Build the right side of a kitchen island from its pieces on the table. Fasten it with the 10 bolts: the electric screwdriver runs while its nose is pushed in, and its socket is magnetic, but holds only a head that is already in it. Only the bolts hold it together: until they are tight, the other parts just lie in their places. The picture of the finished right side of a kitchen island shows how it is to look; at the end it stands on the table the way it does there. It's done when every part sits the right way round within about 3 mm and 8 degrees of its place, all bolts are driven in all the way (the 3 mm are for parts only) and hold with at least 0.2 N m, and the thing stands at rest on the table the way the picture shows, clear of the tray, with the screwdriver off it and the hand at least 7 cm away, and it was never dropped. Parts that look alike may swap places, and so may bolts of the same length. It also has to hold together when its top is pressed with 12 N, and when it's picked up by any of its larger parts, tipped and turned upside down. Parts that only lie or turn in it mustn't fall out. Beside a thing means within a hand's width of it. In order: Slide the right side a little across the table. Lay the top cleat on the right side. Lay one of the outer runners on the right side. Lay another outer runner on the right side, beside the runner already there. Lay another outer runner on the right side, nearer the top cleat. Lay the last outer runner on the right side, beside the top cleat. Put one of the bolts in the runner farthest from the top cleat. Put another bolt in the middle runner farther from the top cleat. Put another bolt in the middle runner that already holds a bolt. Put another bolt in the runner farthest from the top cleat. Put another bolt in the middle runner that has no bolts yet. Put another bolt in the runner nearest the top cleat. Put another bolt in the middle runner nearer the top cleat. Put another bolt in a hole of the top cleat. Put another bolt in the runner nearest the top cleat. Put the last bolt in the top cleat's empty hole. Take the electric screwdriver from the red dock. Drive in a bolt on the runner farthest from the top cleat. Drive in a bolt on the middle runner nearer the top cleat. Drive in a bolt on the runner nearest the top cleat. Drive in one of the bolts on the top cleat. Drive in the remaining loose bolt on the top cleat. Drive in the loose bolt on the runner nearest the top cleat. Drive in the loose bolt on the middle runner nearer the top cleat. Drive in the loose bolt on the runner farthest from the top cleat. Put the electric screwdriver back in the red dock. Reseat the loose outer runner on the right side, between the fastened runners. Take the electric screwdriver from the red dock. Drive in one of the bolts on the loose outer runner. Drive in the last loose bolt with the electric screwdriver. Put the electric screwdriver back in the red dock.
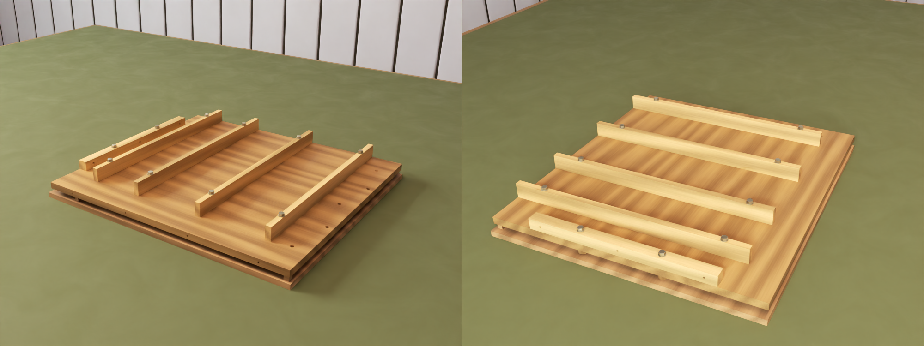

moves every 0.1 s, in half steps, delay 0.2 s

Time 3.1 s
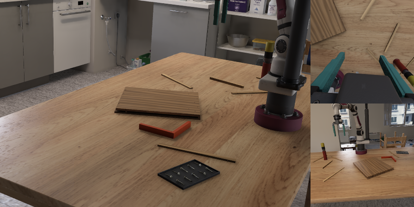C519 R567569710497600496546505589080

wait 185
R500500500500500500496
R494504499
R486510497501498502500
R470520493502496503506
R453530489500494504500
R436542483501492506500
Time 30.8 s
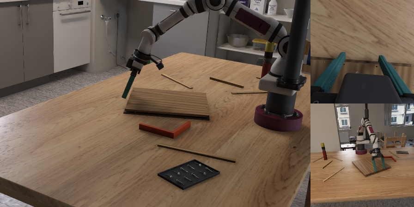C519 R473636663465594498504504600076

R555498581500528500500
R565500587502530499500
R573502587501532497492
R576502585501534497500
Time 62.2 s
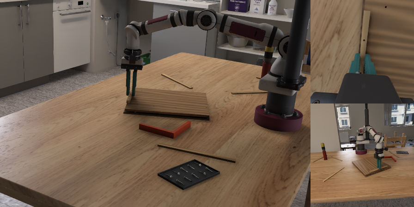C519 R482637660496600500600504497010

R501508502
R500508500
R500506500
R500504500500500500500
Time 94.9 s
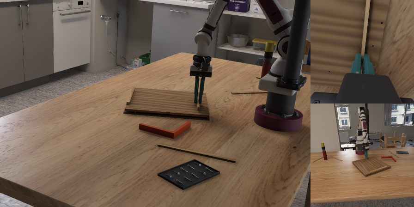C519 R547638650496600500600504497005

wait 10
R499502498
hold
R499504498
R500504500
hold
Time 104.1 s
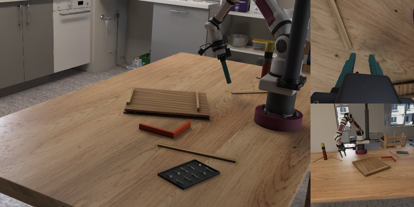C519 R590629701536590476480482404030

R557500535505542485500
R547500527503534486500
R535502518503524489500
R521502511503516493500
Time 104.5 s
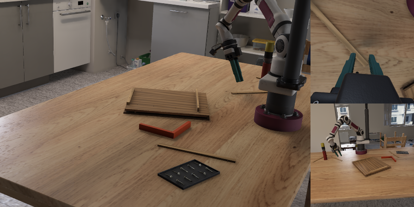C519 R602629708536587466449488415030

R510500505
hold
R503500501500500500500
hold
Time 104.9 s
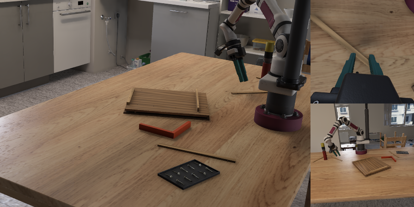C519 R605629710536586464442490419030

R500500500
hold
hold
hold
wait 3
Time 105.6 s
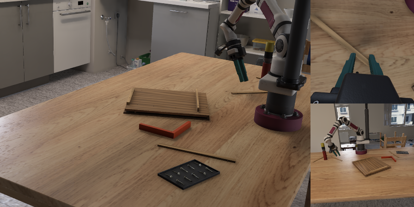C519 R605629710536586464442490419030

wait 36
R500500500500498500500
R500502500501494502500
R501504502503488508500
R503506501505480511500
R504510500508470516500
R504514500509460523500
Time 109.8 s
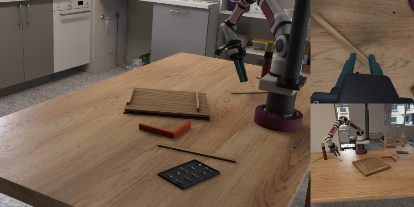C519 R605630710535588468450489414030

R503514501510454527500
R502514499511450529500
R502514499512450530500
R499516498512450530500
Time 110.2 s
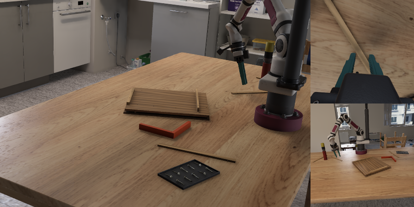C519 R606634711526595485481489402030

R498514497512452528500
R500514496513454525500
R501516497510462520500
R500518500507472515500
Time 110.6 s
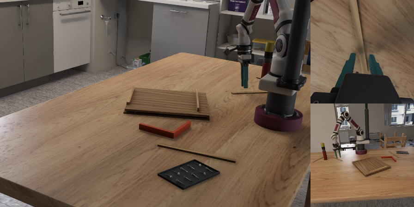C519 R606638711508600499517498402030

R501522502506480510500
R500522500504488507500
R500520500
R502514499
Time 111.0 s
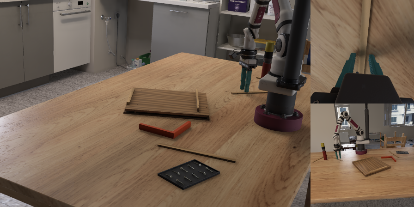C519 R605642712500600505533504406030

R500508500
hold
hold
hold
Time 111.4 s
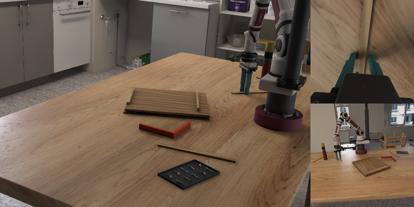C519 R605644712499600505533505406030

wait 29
R500500500500500500470
hold
hold
hold
hold
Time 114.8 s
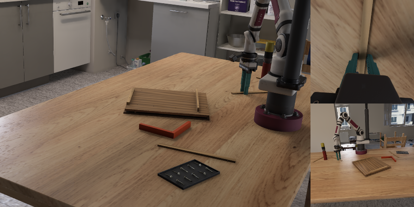C519 R605644712499600505533505406015

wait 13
R500496500
R500490500
R497478499498502501500
R488466500492506503500
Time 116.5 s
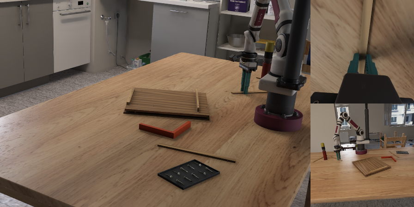C519 R605643712499600505533505406015

R474454500486510504500
R457442499478516506500
R437438494471524511500
R415438492463532516500
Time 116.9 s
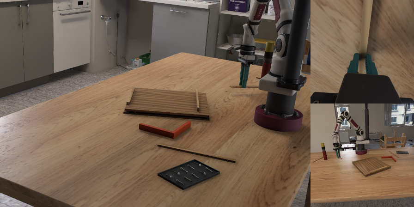C519 R600634711497600496526497403015

R401444488458536519500
R391452488454536521500
R388460487453538522500
R386470486453540522500
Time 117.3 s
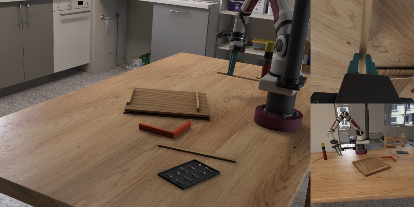C519 R580622707483594471504471404015

R383478486453540522500
R382488484452540521500
R383496483452540521500
R383506483453542522500
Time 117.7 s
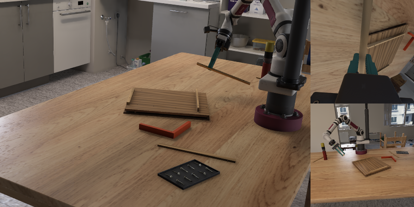C519 R555616703460577449486441421015

R385514482454542521500
R388524482454540521500
R395534483458538519500
R406542485458536516500
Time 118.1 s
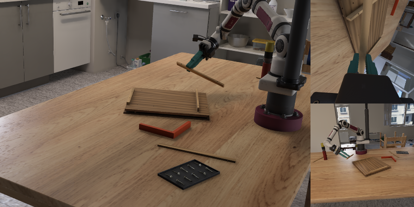C519 R530616699437551442478416450015

R420550488463532513500
R437556490473526510500
R456554490481520507500
R472548494489514505500
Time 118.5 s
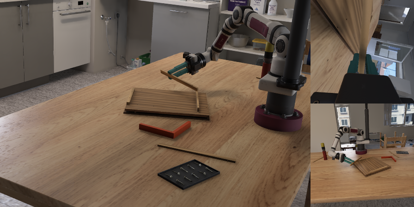C519 R513624696421529446479405478015

R486538497494508501500
R494528499
R499518498
R500510500
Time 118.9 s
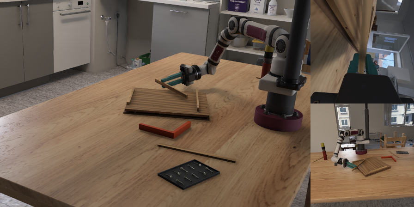C519 R509632695417525449480403485015

hold
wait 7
R500502500500500500515
R500502500500500500510
hold
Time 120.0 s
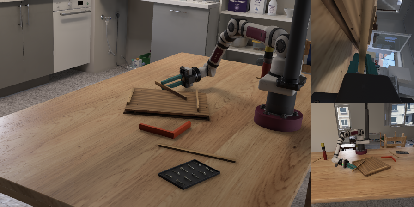C519 R509633695417525450480403485015

hold
hold
hold
hold
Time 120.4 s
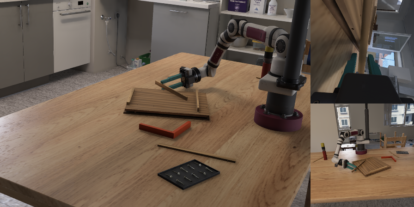C519 R509633695417525450480403485025

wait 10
R500500500500500500503
R503500501
R504500502
R508498505500500500495
R511498507
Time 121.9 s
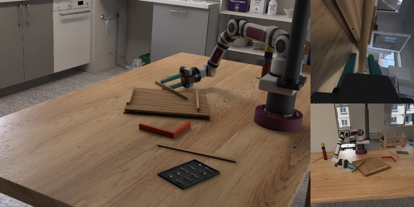C519 R509633695417525450480403485028

R514490508
R515482509
R513474506504498500500
R511468503507494500500
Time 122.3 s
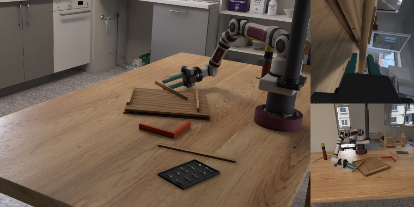C519 R511632697417525450480403485023

R507468496512488500500
R506472491518484498500
R506482487525478499500
R507490484531472500500
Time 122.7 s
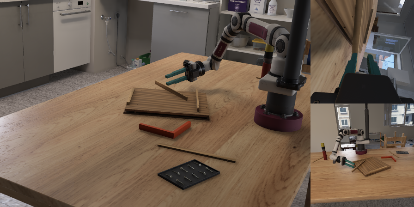C519 R513626697420528447481404478023

R505492481535466499500
R506494480538462500500
R506496480540458504500
R509496480543456504500
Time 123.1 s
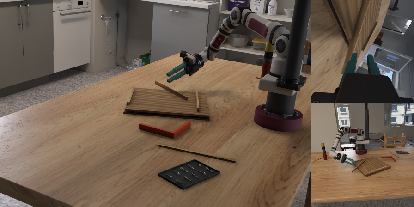C519 R515625693432542440487413453023

R509496480541454505500
R509498480541454505500
R508500483539452506500
R510500482537450507500
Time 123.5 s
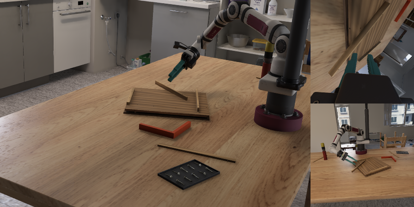C519 R519625689450558436509430429023

R508500483536450508500
R508500483537450510500
R508500486534450509500
R508500486532448511500
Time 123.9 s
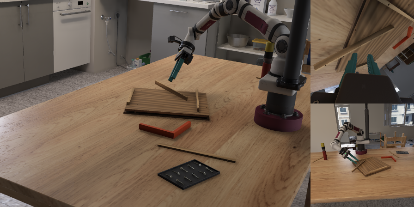C519 R522626686468573440540453421023

R508502486531448509500
R506502487531448509500
R507502489530446510500
R507502489528446511500
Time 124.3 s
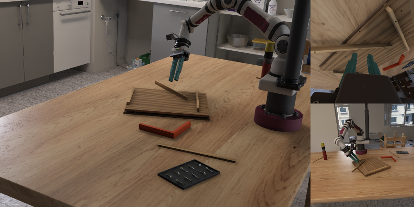C519 R524627684482585450570475433023

R504504488528444511500
R504504488527444509500
R504504488526444508500
R504504491524444509500
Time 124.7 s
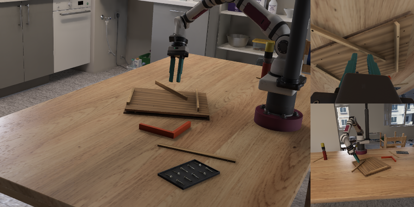C519 R525629683492593464593493463023

R504506491524444509500
R503506489524446509500
R501506490521448508500
R502506492520450506500
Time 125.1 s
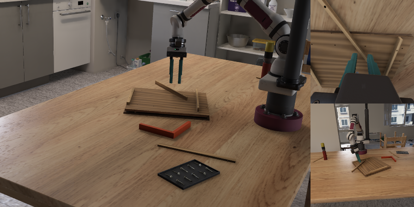C519 R526630682497598479600503502023

R502506492518456506500
R499506491515462505500
R499506494512468504500
R499504494511472503500
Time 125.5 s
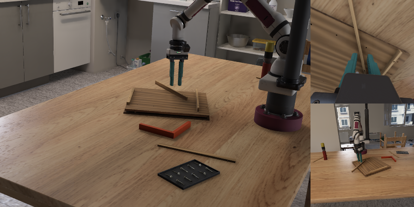C519 R526631681497600492593506536023

R500504496508480502500
R501502497504488502500
hold
R500500500
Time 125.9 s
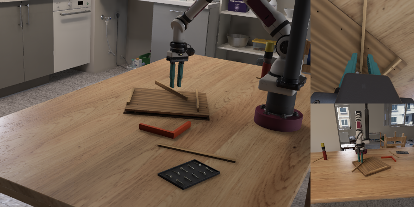C519 R525632680496600498585504552023

hold
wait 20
R500508500
R500518500
R499524498
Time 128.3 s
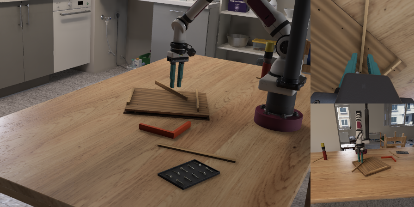C519 R525632680495600498585505553023

R501526497
R500522500
R500516500
hold
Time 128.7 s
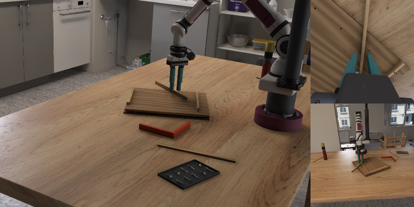C519 R525637680496600498585505553023

hold
R500500500
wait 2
R500500500502500499477
hold
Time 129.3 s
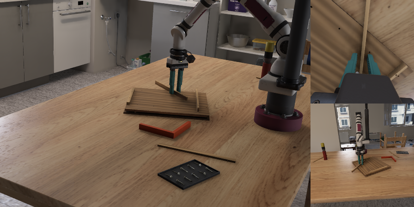C519 R525639680495600498585505553023

hold
hold
hold
hold
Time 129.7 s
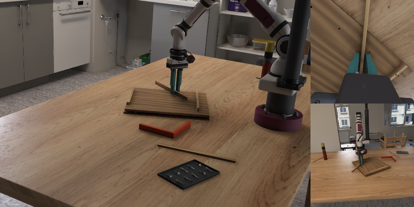C519 R525639680496600499585504553006

hold
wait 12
R500496500500498500500
R500492500
R500486500500492500500
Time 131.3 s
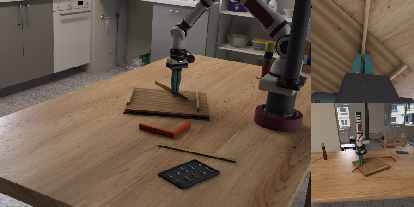C519 R525639680496600499585504553005

R501484497500486500500
R501482497500476500500
R501482494499466498500
R501484494499454498500
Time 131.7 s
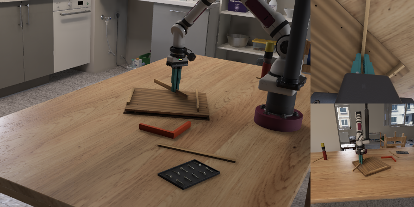C519 R525636680496600499580504559005

R500488493500448500500
R500490493500444500500
R500490493500440500500
R500492493500438500500
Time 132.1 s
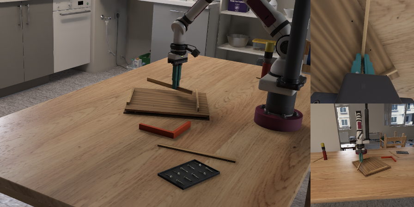C519 R525633678497600497556504583005

R500494493500440500500
R502496492500440500500
R502496492500440500500
R502498492500438500500
